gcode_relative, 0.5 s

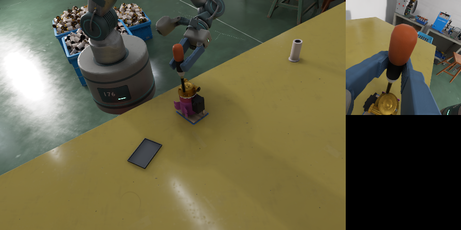R 381 327 255, 74 -57 -37, -61 -79 1, 28. Base. Camera 1142 394 781, -70 -10 -71, -1 99 -13

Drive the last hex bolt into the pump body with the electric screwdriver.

G91 G1 X0.1 Y0.1 Z-9.8 A0.0 B0.0 C0.0 S0.0
